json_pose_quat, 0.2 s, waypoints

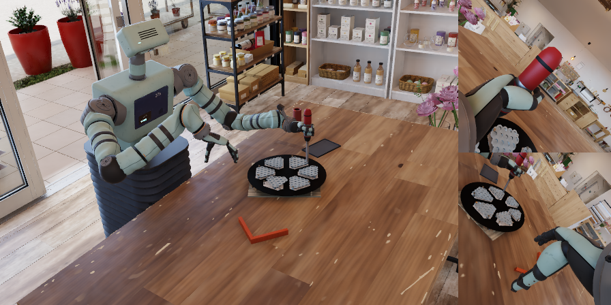R 542 -100 217, 1 0 -100, 82 57 1, 81, tips 13 -11 103, 18 87 105, 3 89 105. L 683 267 183, 64 -77 0, -76 -64 8, 0, tips 30 -53 86, 17 -30 58, 5 -30 57. Base. Camera 1442 -1170 1007, -55 68 -48, 80 60 -7
{"right": {"position": [0.542, -0.100, 0.217], "rotation": [0.003, 0.462, 0.887, 0.001], "gripper": 0.081, "thumb": [0.013, -0.011, 0.103], "index": [0.018, 0.087, 0.105], "middle": [0.003, 0.089, 0.105]}, "left": {"position": [0.683, 0.267, 0.183], "rotation": [0.326, 0.654, -0.273, 0.626], "gripper": 0.000, "thumb": [0.030, -0.053, 0.086], "index": [0.017, -0.030, 0.058], "middle": [0.005, -0.030, 0.057]}, "base": [0.000, 0.000, 0.000]}

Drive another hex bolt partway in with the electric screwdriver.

{"right": {"position": [0.542, -0.099, 0.216], "index": [0.018, 0.089, 0.104]}, "left": {"position": [0.684, 0.268, 0.188], "rotation": [0.329, 0.652, -0.269, 0.628], "thumb": [0.028, -0.056, 0.085], "index": [0.018, -0.038, 0.048], "middle": [0.005, -0.038, 0.048]}}
